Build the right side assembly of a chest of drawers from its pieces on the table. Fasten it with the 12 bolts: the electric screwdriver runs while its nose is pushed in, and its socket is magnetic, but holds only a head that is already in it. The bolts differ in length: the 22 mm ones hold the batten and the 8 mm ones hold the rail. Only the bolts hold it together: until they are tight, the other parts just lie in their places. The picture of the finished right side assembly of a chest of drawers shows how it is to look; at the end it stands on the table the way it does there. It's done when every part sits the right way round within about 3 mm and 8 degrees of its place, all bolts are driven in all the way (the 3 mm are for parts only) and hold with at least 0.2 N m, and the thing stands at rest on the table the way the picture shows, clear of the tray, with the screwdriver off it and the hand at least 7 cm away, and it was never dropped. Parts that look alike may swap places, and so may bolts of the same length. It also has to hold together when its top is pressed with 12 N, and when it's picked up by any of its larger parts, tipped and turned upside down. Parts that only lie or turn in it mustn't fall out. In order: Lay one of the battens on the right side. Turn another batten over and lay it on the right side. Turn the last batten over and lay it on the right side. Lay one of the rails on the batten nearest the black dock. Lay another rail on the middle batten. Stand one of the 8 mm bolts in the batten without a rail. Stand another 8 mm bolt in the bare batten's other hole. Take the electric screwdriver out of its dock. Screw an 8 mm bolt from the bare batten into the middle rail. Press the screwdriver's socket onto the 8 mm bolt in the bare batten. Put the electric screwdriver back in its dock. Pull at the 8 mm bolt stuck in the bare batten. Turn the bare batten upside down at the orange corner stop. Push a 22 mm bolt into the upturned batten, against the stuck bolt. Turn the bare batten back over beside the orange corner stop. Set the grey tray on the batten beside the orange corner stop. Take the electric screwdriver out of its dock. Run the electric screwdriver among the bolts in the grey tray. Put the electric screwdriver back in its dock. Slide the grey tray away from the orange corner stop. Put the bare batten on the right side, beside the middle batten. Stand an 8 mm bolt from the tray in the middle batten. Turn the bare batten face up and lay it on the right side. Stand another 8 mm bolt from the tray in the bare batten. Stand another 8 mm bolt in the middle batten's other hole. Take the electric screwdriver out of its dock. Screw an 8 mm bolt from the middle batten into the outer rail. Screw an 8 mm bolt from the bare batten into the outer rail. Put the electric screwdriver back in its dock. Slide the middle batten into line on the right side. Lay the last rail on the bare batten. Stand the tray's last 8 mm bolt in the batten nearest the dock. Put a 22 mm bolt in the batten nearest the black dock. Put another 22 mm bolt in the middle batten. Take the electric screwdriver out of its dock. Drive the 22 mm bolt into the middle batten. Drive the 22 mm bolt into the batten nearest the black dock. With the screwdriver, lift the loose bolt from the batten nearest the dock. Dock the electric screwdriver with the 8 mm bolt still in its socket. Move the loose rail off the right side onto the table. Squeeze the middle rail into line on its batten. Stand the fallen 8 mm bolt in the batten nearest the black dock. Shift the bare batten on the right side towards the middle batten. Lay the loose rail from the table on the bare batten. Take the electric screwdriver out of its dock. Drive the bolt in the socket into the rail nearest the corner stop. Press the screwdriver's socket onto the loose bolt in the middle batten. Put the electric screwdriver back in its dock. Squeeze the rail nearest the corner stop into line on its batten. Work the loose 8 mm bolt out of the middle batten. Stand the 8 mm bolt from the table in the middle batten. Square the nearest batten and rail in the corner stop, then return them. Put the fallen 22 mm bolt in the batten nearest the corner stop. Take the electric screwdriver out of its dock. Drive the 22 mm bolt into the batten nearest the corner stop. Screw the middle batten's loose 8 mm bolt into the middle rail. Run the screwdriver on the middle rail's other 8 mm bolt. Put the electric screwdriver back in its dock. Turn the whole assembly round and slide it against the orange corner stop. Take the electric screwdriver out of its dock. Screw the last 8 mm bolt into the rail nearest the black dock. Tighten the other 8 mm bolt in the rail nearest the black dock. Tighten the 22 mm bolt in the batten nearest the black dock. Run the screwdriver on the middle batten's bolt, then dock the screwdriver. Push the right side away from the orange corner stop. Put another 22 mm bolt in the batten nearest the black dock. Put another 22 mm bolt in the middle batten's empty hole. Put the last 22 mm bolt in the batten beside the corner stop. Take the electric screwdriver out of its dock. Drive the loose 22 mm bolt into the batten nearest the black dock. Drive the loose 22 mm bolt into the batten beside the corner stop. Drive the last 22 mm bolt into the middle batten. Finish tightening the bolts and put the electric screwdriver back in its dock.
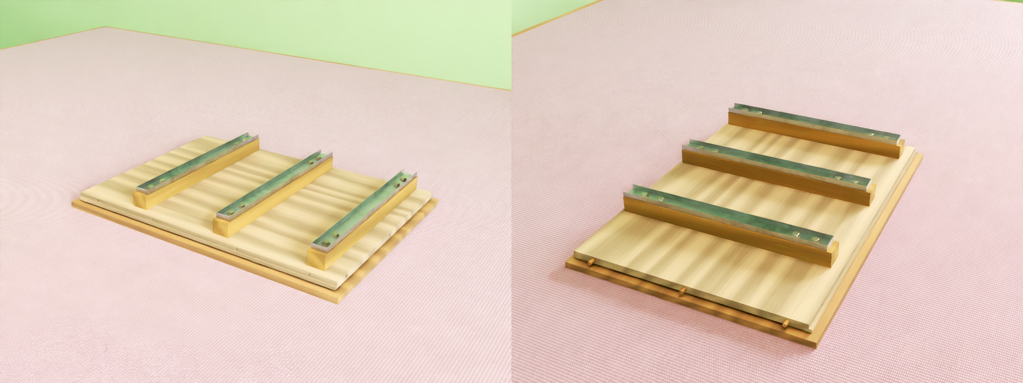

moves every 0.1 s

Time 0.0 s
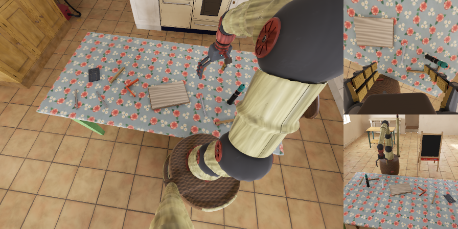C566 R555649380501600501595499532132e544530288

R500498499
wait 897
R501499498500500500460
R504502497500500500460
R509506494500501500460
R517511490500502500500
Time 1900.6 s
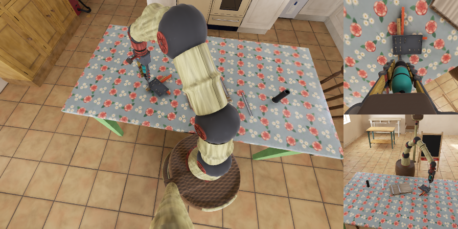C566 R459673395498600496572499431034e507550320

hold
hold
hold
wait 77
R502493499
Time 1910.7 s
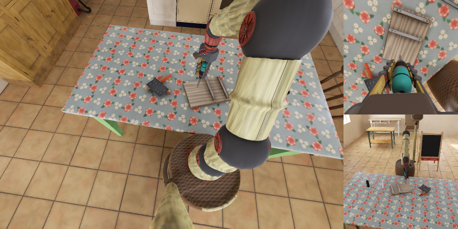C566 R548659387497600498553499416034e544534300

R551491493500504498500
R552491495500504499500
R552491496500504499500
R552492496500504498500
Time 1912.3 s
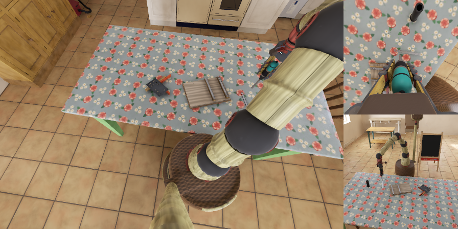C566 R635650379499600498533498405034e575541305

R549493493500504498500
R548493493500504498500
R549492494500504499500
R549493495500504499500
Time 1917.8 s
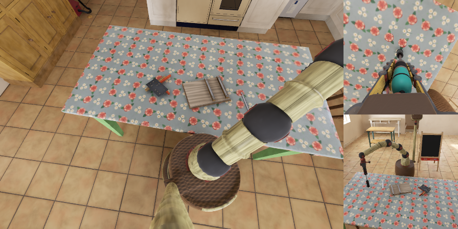C566 R689650375501600498523498403034e606562313

R499512500
R499518500
R500523500
R500525499
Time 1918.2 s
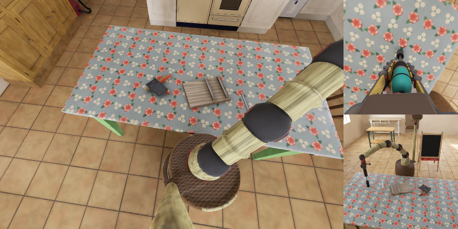C566 R689657375501600498523498403034e607565314

R500524499
R500522498
R499520498
R499517498
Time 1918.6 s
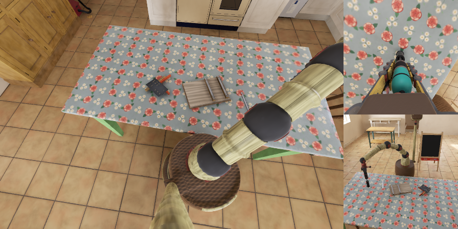C566 R690670375501600498523498403034e609568316

R499514499500500500500
R499512499
R498510498
R498508498
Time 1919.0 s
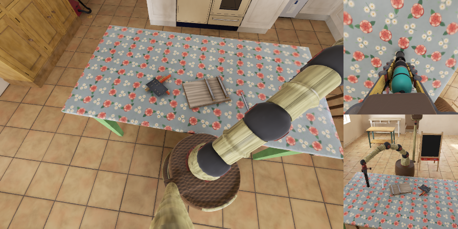C566 R689677375501600498523498403034e610571316

R499506498
R499504498
R499503498
R500501498
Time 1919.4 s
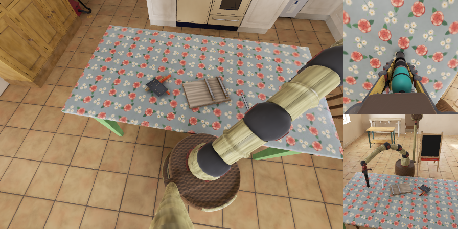C566 R689679375501600498523498403034e610572317

hold
R499500498
hold
R499499498
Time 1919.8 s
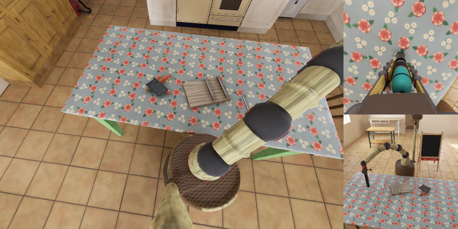C566 R690680375501600499523498403034e611572317

hold
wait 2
R499500498500500500517
hold
hold
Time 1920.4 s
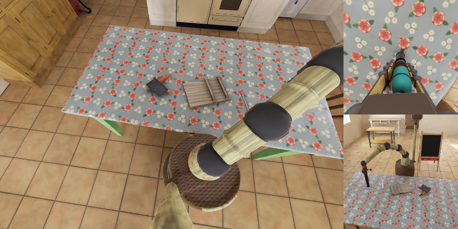C566 R690680375501600499523499403034e611572317

hold
hold
hold
hold
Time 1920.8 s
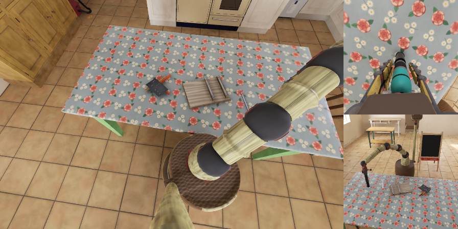C566 R690681375501600498523498403051e611572317

hold
R499497498
R499494498
R500490499
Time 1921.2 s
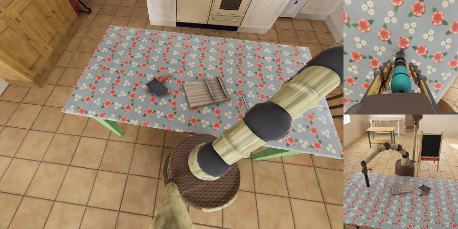C566 R690680375501600498523498403051e611572317

R500482500
R500474500
R499464499
R499458498
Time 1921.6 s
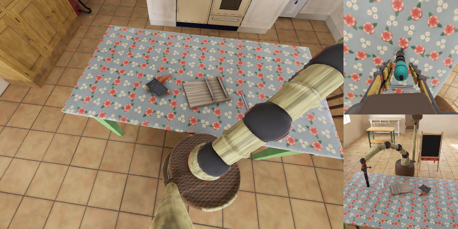C566 R690670375501600498523498403051e609568316

R499455498
R499455498
R499460499
R500466499
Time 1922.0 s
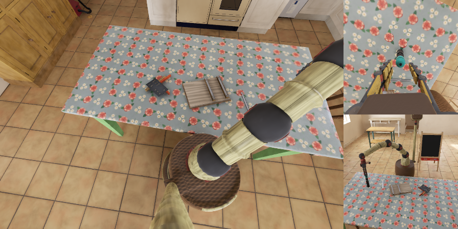C566 R690651375501600499523498403051e606563314

R500474499
R499483499
R499491499
hold
